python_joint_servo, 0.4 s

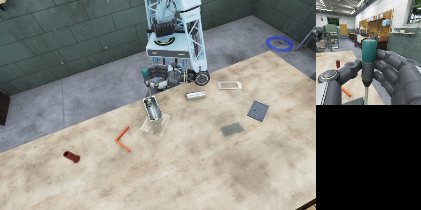R joints -25 34 9 124 -71 103 -110, 557 16 374, 18 -98 1, -98 -18 0, 25, tips 0 -25 176, 30 23 177, 0 23 178, -30 23 178. Torso joints 506. Base. Camera 1110 251 970, -53 -20 -82, -21 97 -10
arm.servo_j([-0.439, 0.588, 0.158, 2.156, -1.243, 1.800, -1.918])
arm.gripper.move(0.025)
arm.move_thumb(0.000, -0.025, 0.176)
arm.move_index(0.030, 0.023, 0.177)
arm.move_middle(0.000, 0.023, 0.178)
arm.move_ring(-0.030, 0.023, 0.178)
torso.move(0.506)
base.move(0.000, 0.000, 0.000)

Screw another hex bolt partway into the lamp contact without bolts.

arm.servo_j([-0.442, 0.596, 0.156, 2.157, -1.242, 1.803, -1.909])
arm.gripper.move(0.010)
arm.move_thumb(0.000, -0.002, 0.167)
arm.move_index(0.030, 0.010, 0.173)
arm.move_middle(0.000, 0.009, 0.173)
arm.move_ring(-0.030, 0.008, 0.173)
